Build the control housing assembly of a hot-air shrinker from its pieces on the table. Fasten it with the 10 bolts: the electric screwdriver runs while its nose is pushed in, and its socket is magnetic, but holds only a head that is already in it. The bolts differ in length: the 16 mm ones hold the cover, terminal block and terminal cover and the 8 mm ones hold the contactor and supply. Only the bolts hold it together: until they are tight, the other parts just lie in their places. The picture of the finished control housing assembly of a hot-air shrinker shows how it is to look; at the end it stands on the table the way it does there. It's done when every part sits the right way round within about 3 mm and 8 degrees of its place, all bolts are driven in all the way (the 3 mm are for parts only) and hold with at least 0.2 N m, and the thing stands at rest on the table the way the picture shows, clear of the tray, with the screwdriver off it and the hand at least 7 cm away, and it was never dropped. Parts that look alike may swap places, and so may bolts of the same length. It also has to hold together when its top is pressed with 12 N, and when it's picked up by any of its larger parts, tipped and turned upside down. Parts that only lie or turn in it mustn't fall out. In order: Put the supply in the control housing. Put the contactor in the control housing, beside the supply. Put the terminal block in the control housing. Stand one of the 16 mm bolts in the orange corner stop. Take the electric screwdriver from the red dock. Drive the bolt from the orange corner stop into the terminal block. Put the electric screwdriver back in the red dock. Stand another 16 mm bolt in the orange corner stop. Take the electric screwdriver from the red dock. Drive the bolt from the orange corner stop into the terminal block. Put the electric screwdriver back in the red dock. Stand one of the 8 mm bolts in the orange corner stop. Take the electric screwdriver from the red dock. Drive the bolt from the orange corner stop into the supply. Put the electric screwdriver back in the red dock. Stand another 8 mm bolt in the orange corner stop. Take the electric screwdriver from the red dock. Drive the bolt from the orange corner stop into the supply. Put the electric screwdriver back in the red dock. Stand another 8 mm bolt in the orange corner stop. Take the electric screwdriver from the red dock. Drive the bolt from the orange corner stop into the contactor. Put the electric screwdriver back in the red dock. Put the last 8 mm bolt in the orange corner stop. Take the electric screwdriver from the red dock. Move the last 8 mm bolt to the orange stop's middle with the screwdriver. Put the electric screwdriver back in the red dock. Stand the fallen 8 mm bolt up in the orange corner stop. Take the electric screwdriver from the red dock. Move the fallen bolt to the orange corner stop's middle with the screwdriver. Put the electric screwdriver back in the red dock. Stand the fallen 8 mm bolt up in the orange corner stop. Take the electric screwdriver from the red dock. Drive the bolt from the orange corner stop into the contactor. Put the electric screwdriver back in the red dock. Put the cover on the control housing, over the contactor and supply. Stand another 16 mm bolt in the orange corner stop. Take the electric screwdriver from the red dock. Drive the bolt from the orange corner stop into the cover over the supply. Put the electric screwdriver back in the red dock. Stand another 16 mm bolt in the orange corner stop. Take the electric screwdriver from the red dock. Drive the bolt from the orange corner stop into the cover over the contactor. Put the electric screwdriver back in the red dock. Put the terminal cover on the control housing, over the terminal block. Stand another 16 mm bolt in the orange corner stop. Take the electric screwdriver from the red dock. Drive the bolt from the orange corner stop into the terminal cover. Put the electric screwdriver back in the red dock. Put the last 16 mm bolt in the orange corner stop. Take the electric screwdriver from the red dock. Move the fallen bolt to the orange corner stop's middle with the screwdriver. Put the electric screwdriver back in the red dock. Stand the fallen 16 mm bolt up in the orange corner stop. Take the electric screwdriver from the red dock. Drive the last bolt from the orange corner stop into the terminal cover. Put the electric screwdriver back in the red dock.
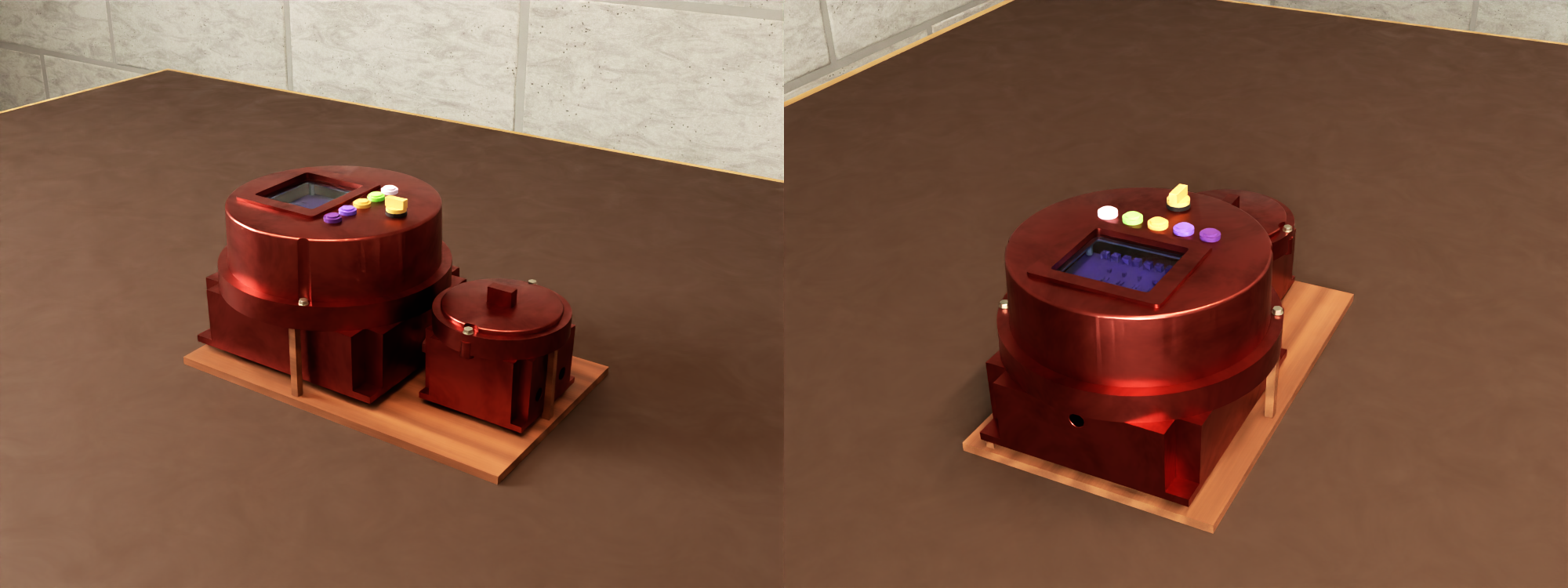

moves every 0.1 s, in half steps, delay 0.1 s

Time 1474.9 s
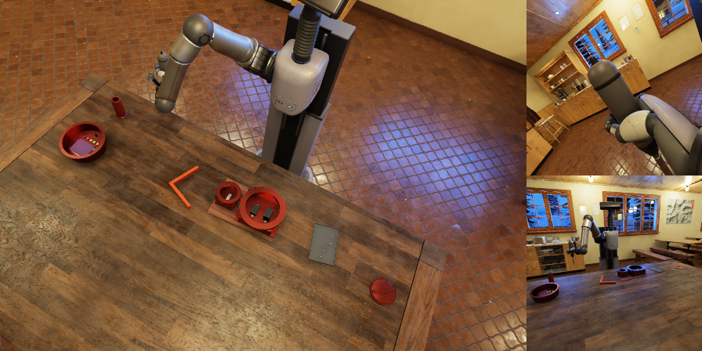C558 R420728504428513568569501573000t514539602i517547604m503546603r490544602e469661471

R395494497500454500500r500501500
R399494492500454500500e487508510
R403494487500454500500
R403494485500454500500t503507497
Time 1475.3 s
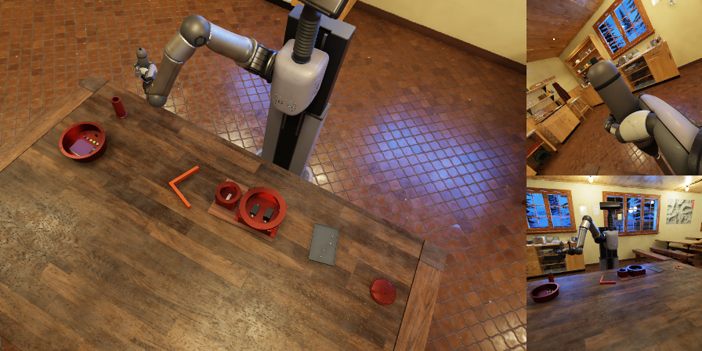C558 R400728504412513546546501589000t514539602i517547604m503546603r490545602e466662472

R407494480500454500500
R411492475499454498500e485510514
R421492471499456498500t503506498
R431494472500460500500
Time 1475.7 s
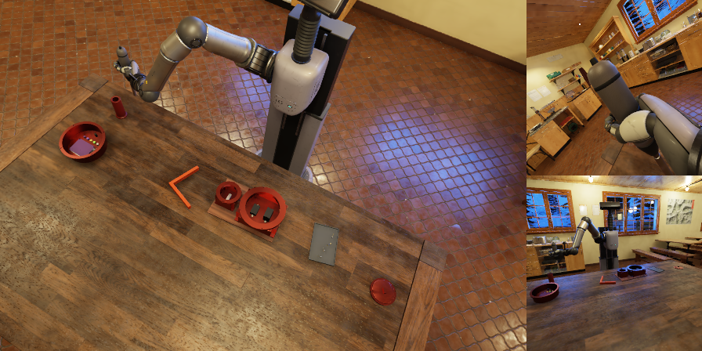C558 R382727500403513520521501598000t514540601i517547604m503546603r490545602e464665474

R447496479500468500500
R462494484500478500500
R478492490502486499500
R492494495
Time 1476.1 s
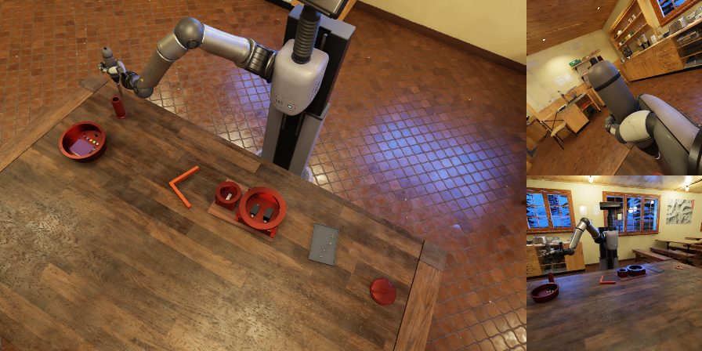C558 R371727495401512500500502600000t514540602i517547604m503546603r490545602e462667475

hold
R503496501499500498500
hold
hold
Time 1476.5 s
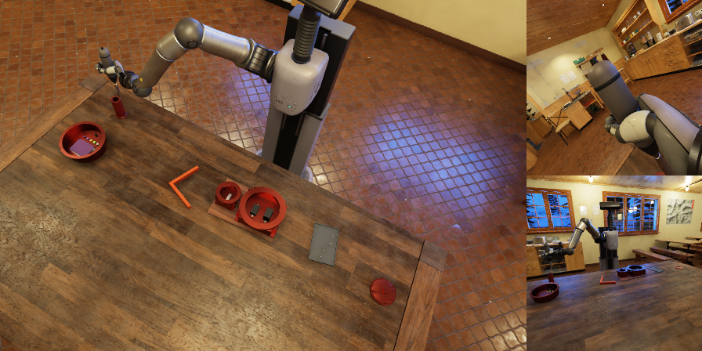C558 R370727495401513497497501600000t514540602i517547604m503546603r490545602e461667475

R503496501501500497500
hold
hold
hold
R504496500t504507497
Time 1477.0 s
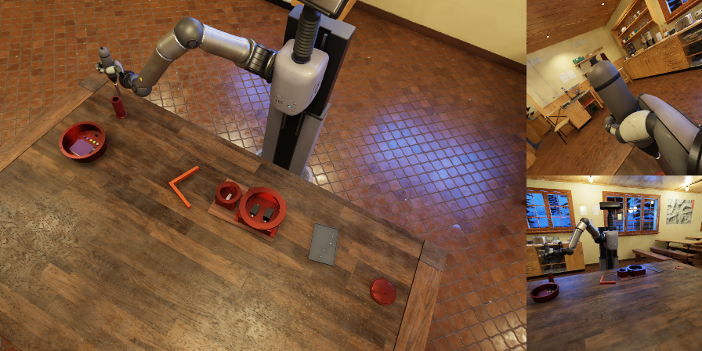C558 R370727495401514497498501600000t514540601i517547604m503546603r490545602e462667475

hold
hold
Rt503506498
hold
hold
Rt503507498
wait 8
Ri500493497
Rt504508497
hold
hold
Rt503507497i500492497
hold
hold
hold
Ri499492497
hold
hold
hold
R497498499
R487504498498500501500e486514508
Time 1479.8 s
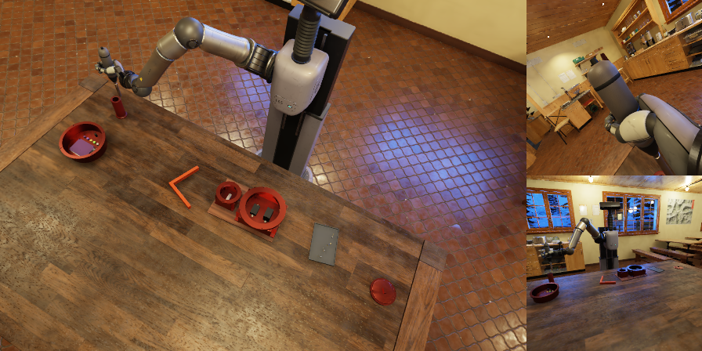C558 R370727495401514497498501600000t514541601i518548604m503546603r490545602e462667475

R477510498
R475518497499500503500
R479524497
R489534497
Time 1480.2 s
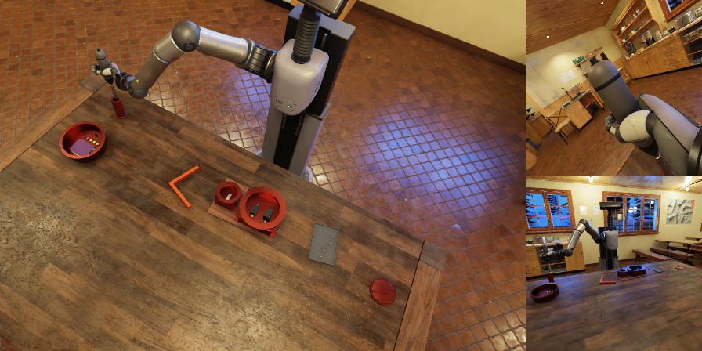C558 R366730494401512497498502600000t514541601i518548604m503546603r490545602e459670476

R497540499
R503548501e481540500
R504552502
R503556501
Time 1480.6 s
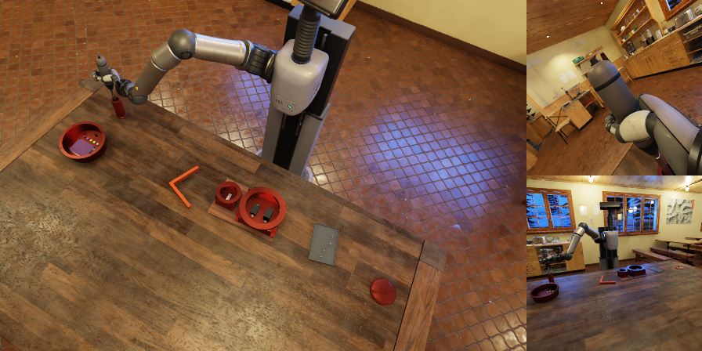C558 R364738494401512497498502600000t514541601i518548604m503546603r490545602e456677475

R503554501
R503548501
R502538503e488534503
R502520503
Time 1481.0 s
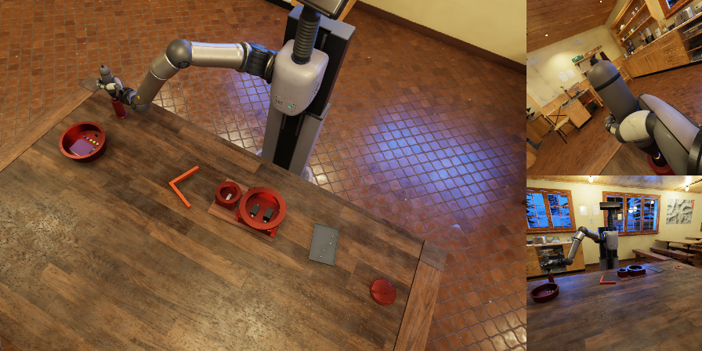C558 R364748494401511497498502600000t514541601i518548604m503546603r490545602e453685474

hold
hold
hold
hold
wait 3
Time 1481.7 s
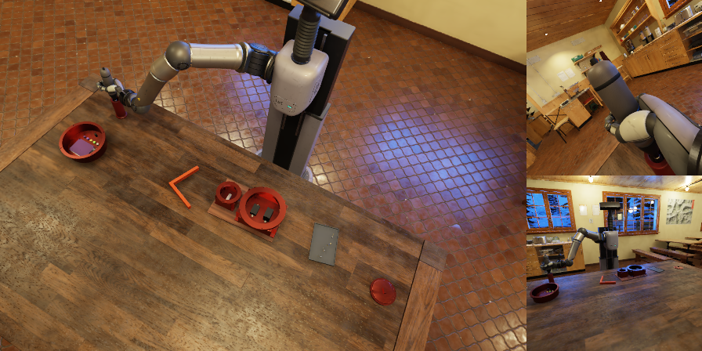C558 R364750495401512497498502600000t514541601i518548604m503546603r490545602e452688474

R504498500
R507502500
R508506502
R507508500
R504508500
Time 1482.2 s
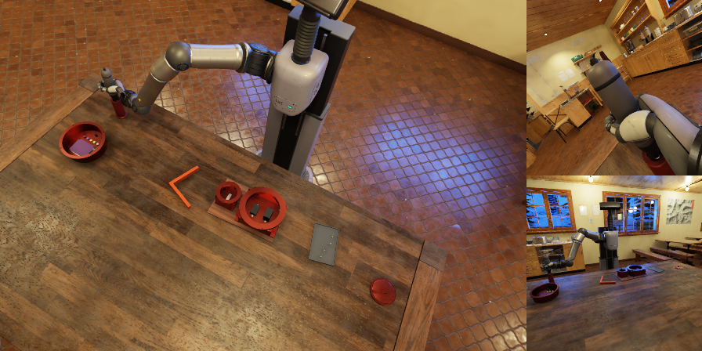C558 R365751495401512497498502600000t514541601i518548604m503546603r490545602e452688474

R504508500
R504510500
R504510500
R504512500
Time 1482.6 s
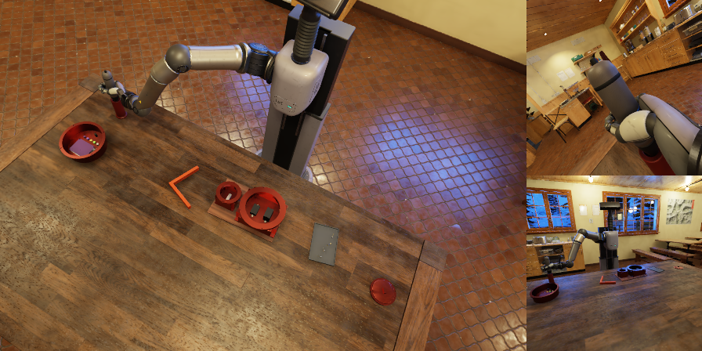C558 R365754495401512497498502600000t514541601i518548604m503546603r490545602e452690473

R503510501
R503508501
R503496501
hold
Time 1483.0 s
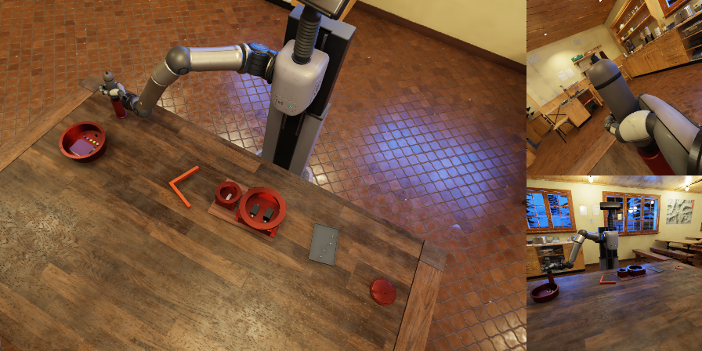C558 R365755494401512497498501600000t515541601i518548604m503546603r490545602e451692473

hold
hold
hold
R503496501
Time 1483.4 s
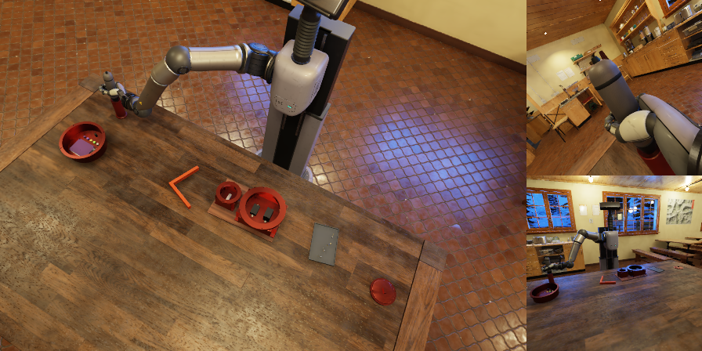C558 R365755494401512497498502600000t515541601i518548604m503546603r490545602e452691473

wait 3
Rt501503499i499497499
Rt500499500i500501500
Rt500498500i500502500m500502500r500502500
Rt500497500i500503500m500504500r500504500
Rt500496500i500503500m500505500r500505500
R503498501t500487502i500509501m500508501r500508500
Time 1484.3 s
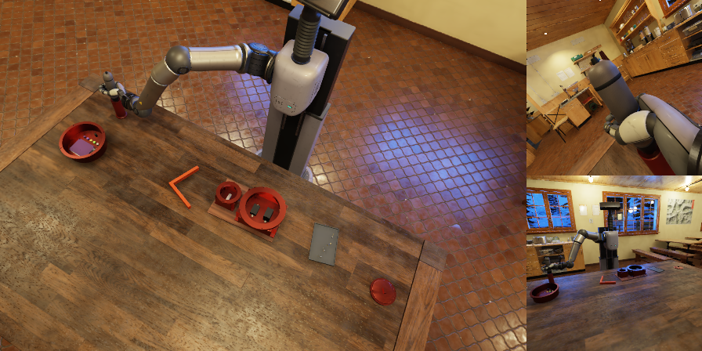C558 R365755495401512497498502600000t514538602i518551604m503549603r490548602e452691473

Rt499484503i500510501m500507502r500509500
Rt499487502i500506500m500506501r500508500
Rt499493501i500501500
Ri500498500m500502500
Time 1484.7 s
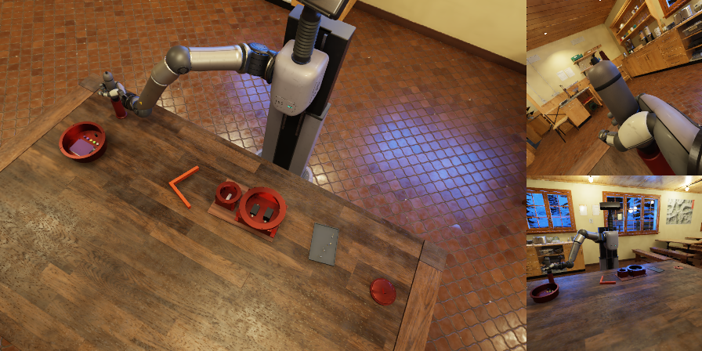C558 R365755495401512497498502600023t513523604i518560605m503556605r490557602e452691473

Rt500490500i500507500m500510500r500509500
Rt500489500i500509500m500511500r500510500
Rm500509500
hold
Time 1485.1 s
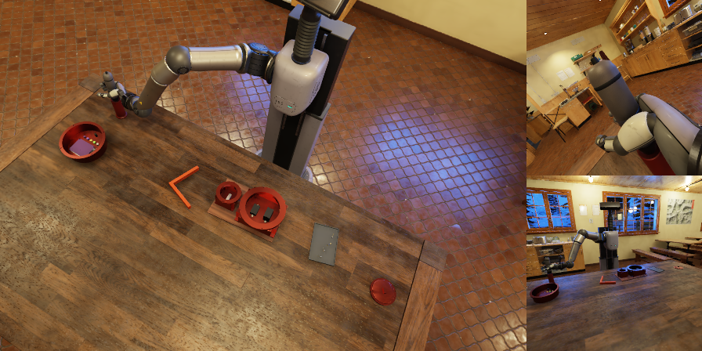C558 R365755495401512497498502600039t513514604i518566605m503566605r490566602e452691473

hold
Ri500501500
Rt500491500i500509500m500509500r500509500
Rt500487500i500513500m500513500r500512500
Rr500511500
hold
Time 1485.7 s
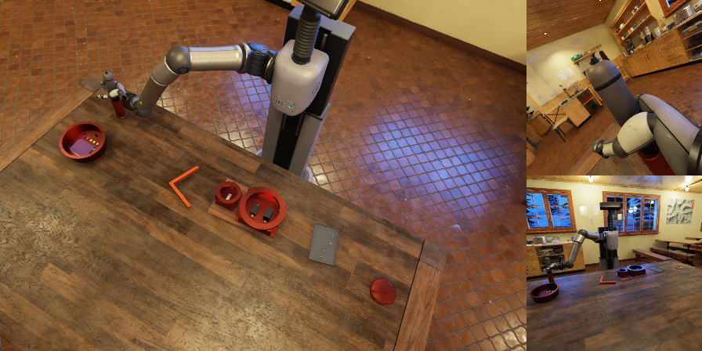C558 R365755495401512497498502600058t513504604i518575605m503575605r490575602e452691473

hold
hold
R512498500
R526498500
R548496501
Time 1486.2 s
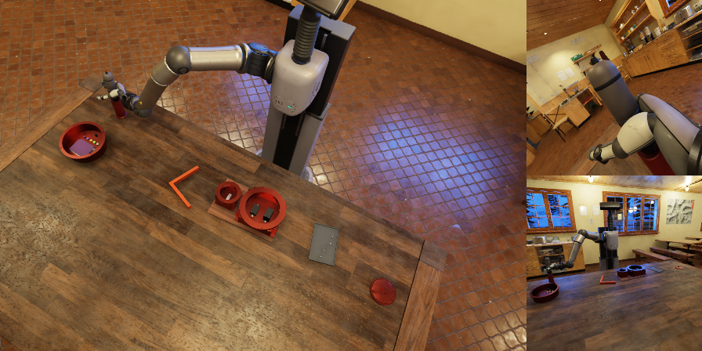C558 R365755495401512497498502600070t513498604i518580605m503581605r490581602e452691473

R568494500e513468487
R584496502
R590494505
R581496509e517474489
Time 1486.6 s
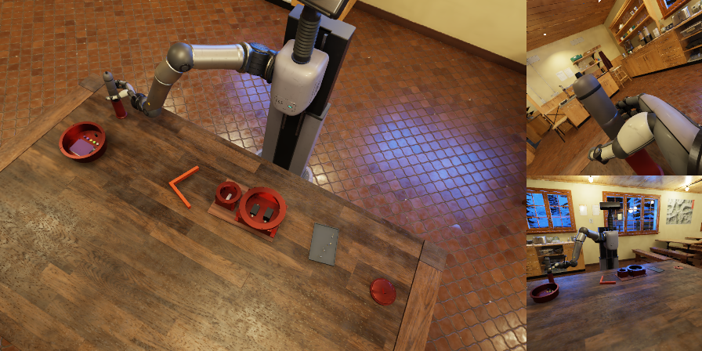C558 R376754494401512497497502600070t513498604i518581605m503581605r490581602e454686470

R564496508
R538498505
hold
R507500500
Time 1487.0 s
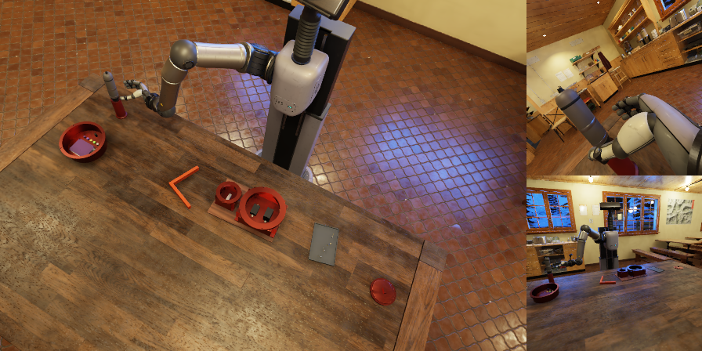C558 R388754495401512497497502600070t513498604i518581605m503581605r490581602e457682469

hold
hold
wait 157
R502496499
R502488499
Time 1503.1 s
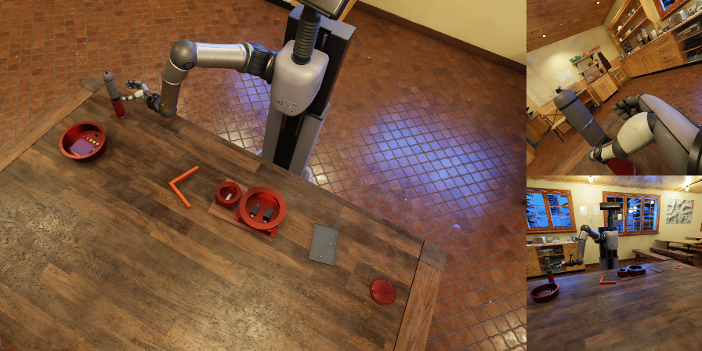C558 R388754496401512497498502600070t513498604i518581605m503581605r490581602e457682468

R502474499
R503450501e514458508
R503426501
R503400498e538420516
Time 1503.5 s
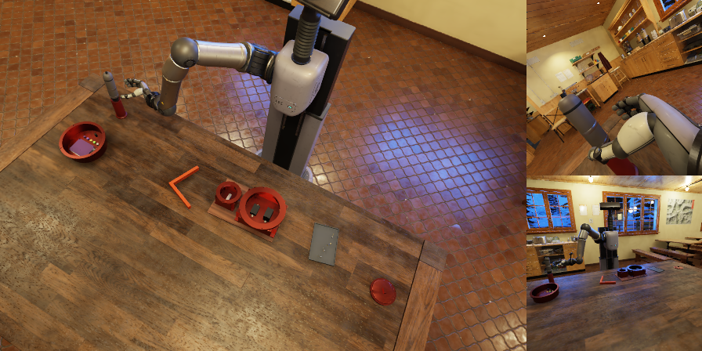C558 R388750495401512497498502600070t513498604i518581605m503581605r490581602e458678469

R503384498
R504374500e561408526
R501372502
R502380503e565424528
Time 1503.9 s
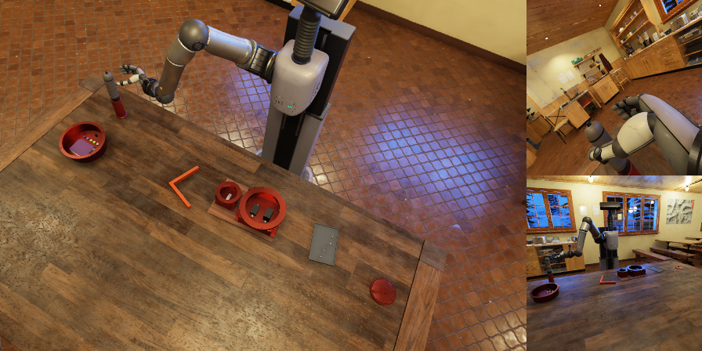C558 R389731495401512497497502600070t513498604i518581605m503581605r490581602e467663471

R501390502
R502412499
R502434499e537470517
R502460499
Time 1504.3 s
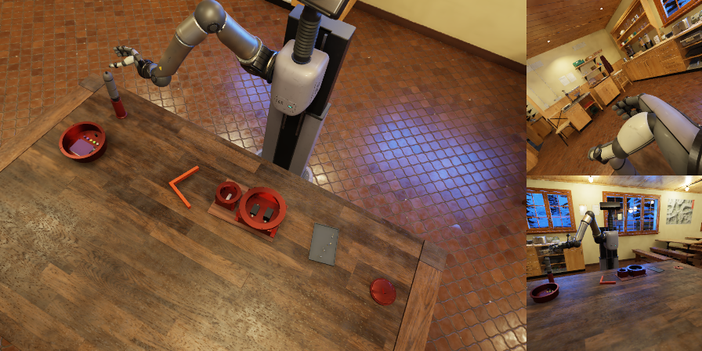C558 R389712495401512497497502600070t513498604i518581605m503581605r490581602e478651475

hold
hold
hold
R503498498
hold
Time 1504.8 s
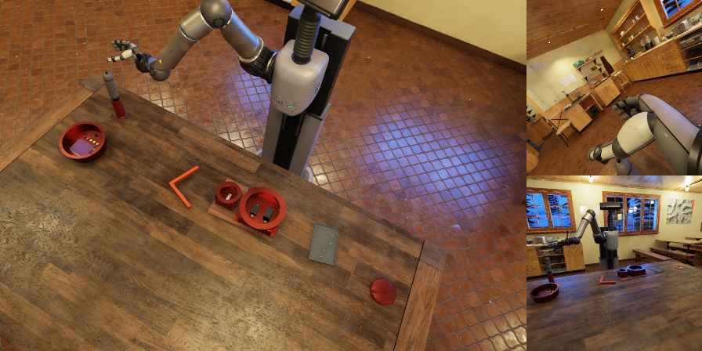C558 R388707495401512497498502600070t513498604i518581605m503581605r490581602e481648477

hold
B500499500
B502493500
B504484500
B506474500
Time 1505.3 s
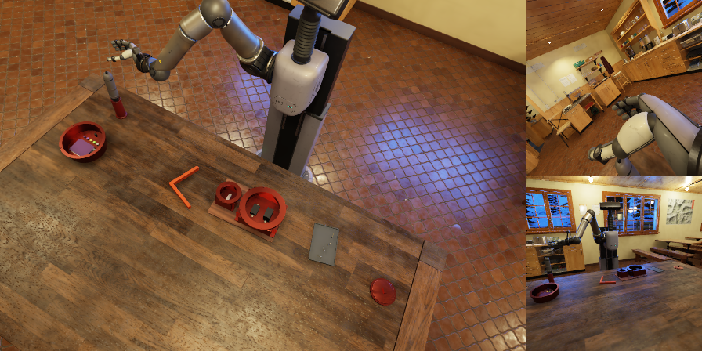C558 R388706495401512497497502600070t513498604i518581605m503581605r490581602e480648477

B508464500
B510456500
B512450500
B514444500
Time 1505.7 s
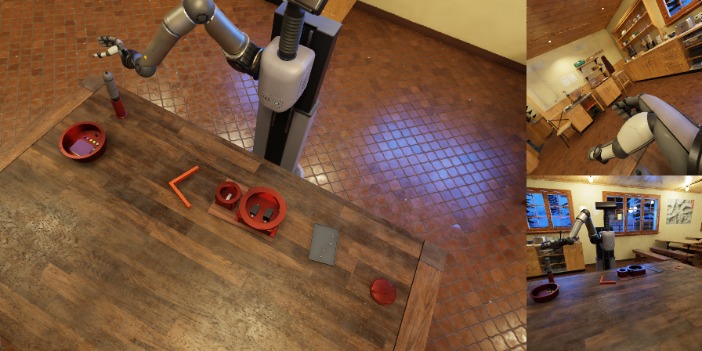C558 R373707500401512497498502600070t513498604i518581605m503581605r490581602e466648481

B515439499
B515436499
B515434500
B515433500
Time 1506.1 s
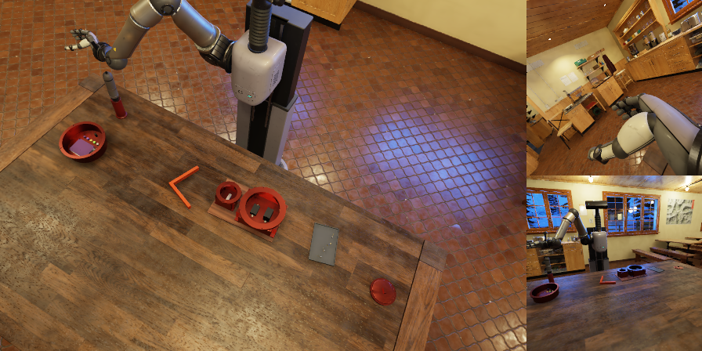C558 R347707507401512498498502600070t513498604i518581605m503581605r490581602e440648488

B515434500
B515437500
B514441500
B513447499
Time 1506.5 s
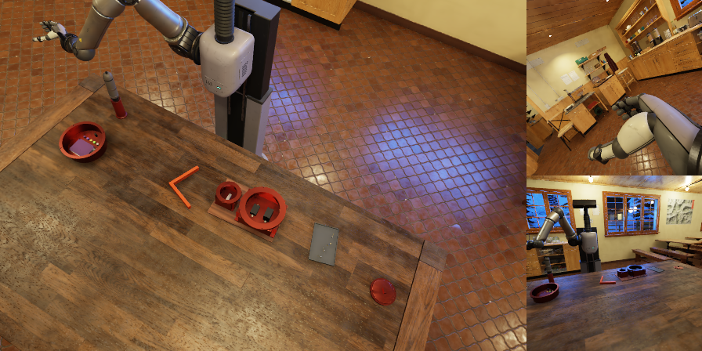C558 R322707514401512497498502600070t513498604i518581605m503581605r490581602e412648496

B511453499
B509460500
R504496500 B508468500
B506478500
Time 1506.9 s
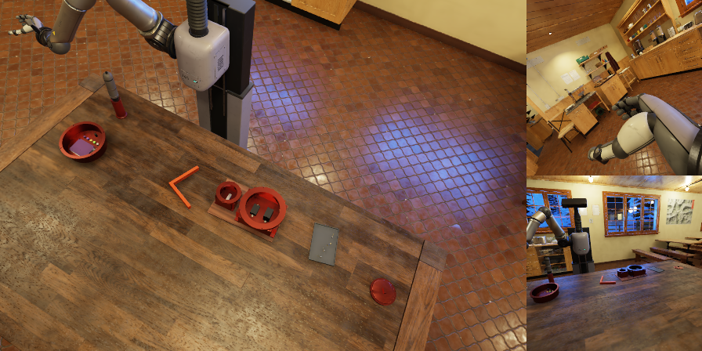C558 R298707521401512498498502600070t513498604i518581605m503581605r490581602e391648502

B503488500
hold
hold
hold
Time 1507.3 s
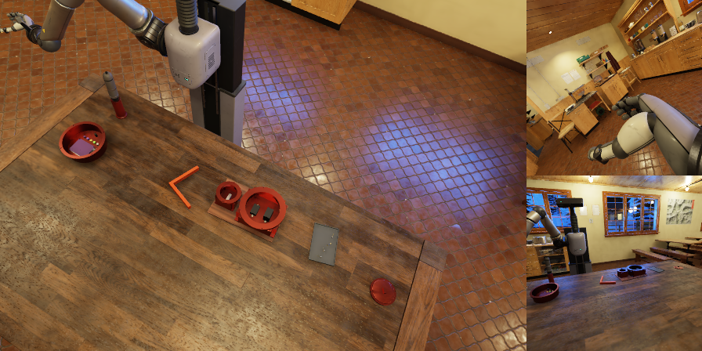C558 R292707522401512498498502600070t513498604i518581605m503581605r490581602e385648504

hold
hold
hold
hold
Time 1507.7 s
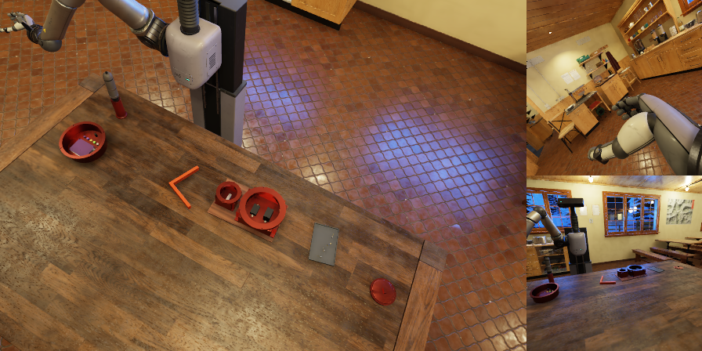C558 R292707522401512498498502600070t513498604i518581605m503581605r490581602e385648504

hold
hold
hold
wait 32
R505500497499502498500t500501500i500499500m500499500
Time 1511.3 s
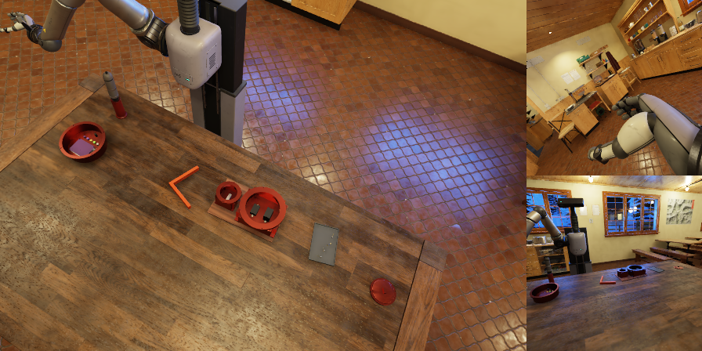C558 R292707522401512498498502600070t513498604i518581605m503581605r490581602e385648504

R507504493496506498500
R513510483491512496500t500502500i500498500m500498500r500498500
R519516474486518492500
R524522466482524490500t500504501i500498501m500499501r500497500
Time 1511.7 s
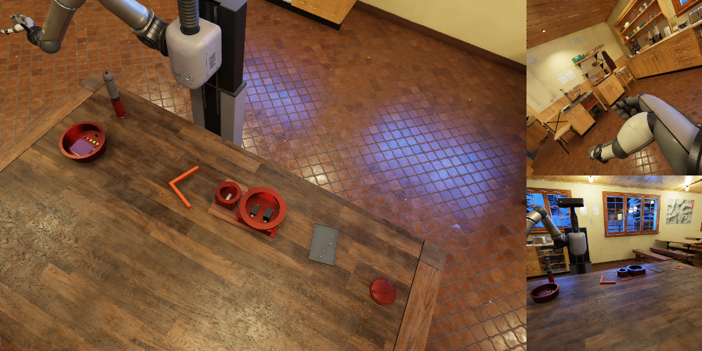C558 R293708521401514502503505600067t513499604i518579605m503580605r490580602e385649503

R525528461478528488500t500509501i500495501m500497501
R529534459474532485500t500516500i500492500m500495500r500496500
R529536456473532484500t501524498i499487500m500492500
R531534455473532484500t501522497i499488499m500492499r500496500e477512505
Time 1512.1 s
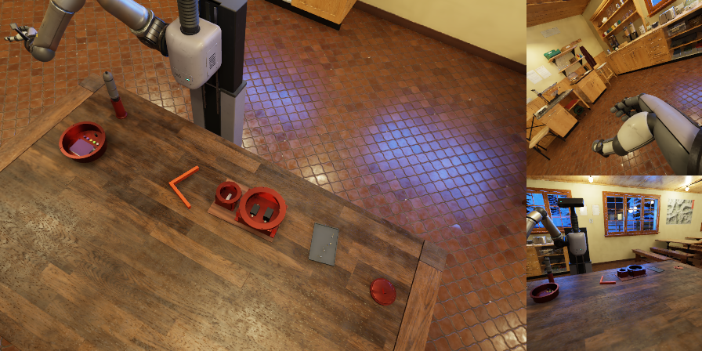C558 R298714514404523517521518596051t513511605i518572606m503576605r490576602e384650501

R532532457474532485500t499491500i500503500m500499500
R532532457474534485500t499485501i501505500m500499500r500497500
R532532457474534485500
R534534456473532484500t500496500i500499500m500498500r500496500
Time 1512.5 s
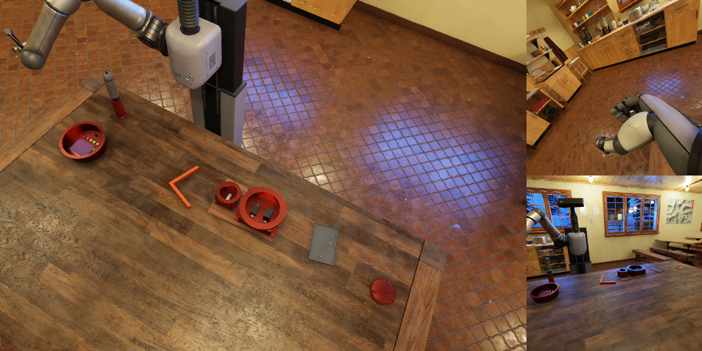C558 R303720507412535531542530585047t513511605i518571606m503571605r490573602e380652501

R535534457472532485500m500498500
R533534458473532486500t500501500i500501500m500499500r500496500
R530532460474534485500t500509499i500497499m500498500
R529532459474534485500t501518497i500492499m500495499r500496500
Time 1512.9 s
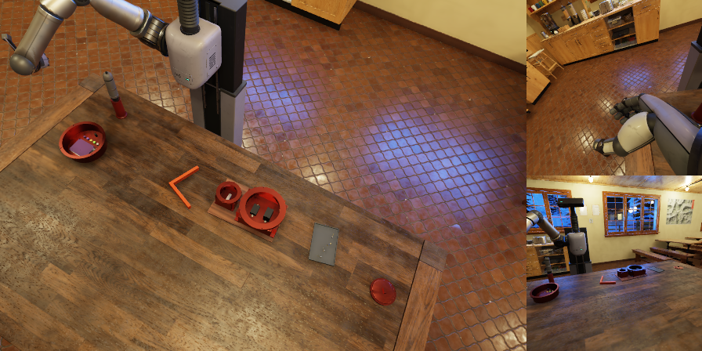C558 R309727499423549541561539569048t513510605i518570606m503570605r490569602e376656501

R529532459474532485500t502528493i500485497m500491498
R531534459474532485500t502523494i500486498m500491499r500496500
R530532460474532485500t499490502i500502501m500499501
R530532460474534485500t498484505i500504502r500497500
